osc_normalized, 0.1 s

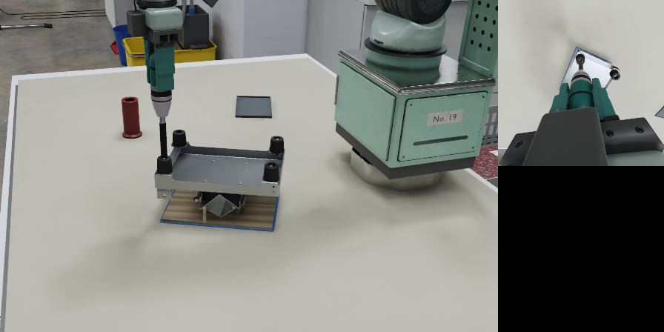R 513 54 268, 0 0 -100, 17 -99 0, 35. Camera 674 1009 591, -28 -85 -45, -95 31 2

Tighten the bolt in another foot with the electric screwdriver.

[0.000, 0.000, 0.000, 0.000, 0.000, 0.000, 0.99]
